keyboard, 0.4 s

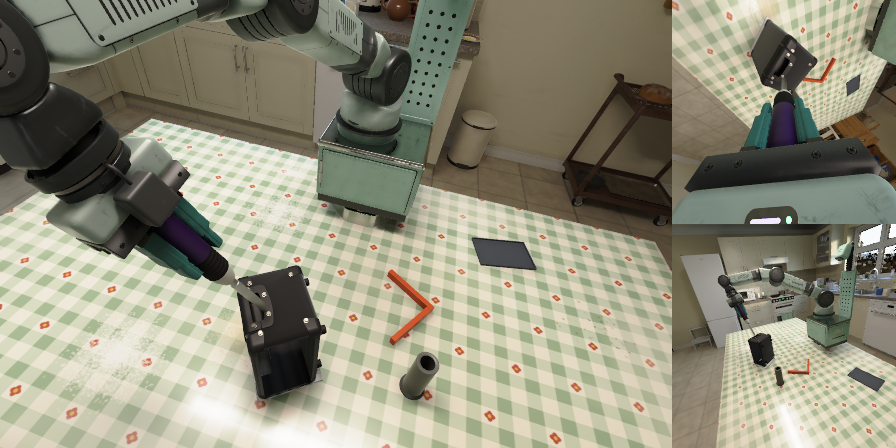R -126 288 235, 42 90 12, 35 -28 89, 30. Camera 651, 6 70 71, 100 -9 0

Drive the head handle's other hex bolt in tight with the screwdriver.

> d23 r13 s20 i1 q1 j12 x30
